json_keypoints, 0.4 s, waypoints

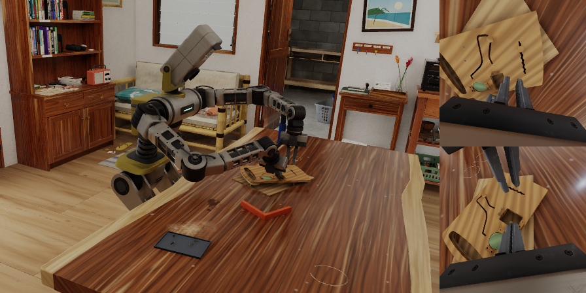R 520 45 62, 10 68 -73, 99 -14 0, 2. L 546 133 93, 1 -7 -100, 98 18 0, 14. Base. Camera 888 -1469 669, -37 88 -31, 91 41 6
{"right": {"points": [508.3, -36.6, 149.4, 509.6, 46.6, 62.2, 531.2, 43.5, 62.3]}, "left": {"points": [544.7, 141.1, 212.6, 563.4, 136.2, 92.9, 529.5, 130.1, 92.8]}, "base": [0.0, 0.0, 0.000]}

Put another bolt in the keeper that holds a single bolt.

{"right": {"points": [559.5, 4.2, 120.0, 534.5, 104.1, 57.7, 554.3, 107.1, 57.7]}, "left": {"points": [544.8, 141.2, 212.5, 563.4, 136.2, 92.8, 529.6, 130.1, 92.7]}, "base": [-0.1, 0.0, 0.000]}
